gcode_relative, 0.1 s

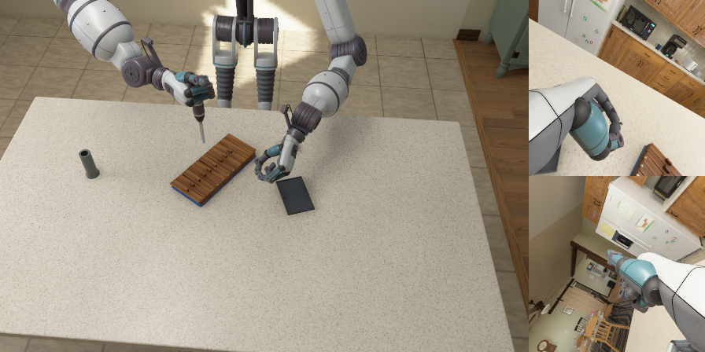R 707 28 510, -23 97 4, 97 23 -4, 0, tips 85 117 98, 32 44 79, 7 42 72. L 693 113 124, 24 -83 -51, -93 -34 13, 0, tips 24 -48 133, 28 -64 135, 9 -54 86. Base. Camera 1721 210 1376, -63 -4 -77, -8 100 1

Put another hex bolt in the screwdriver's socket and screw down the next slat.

T2 G91 G1 X3.1 Y-9.7 Z5.9 A-3.7 B-1.3 C-0.6 S0.0
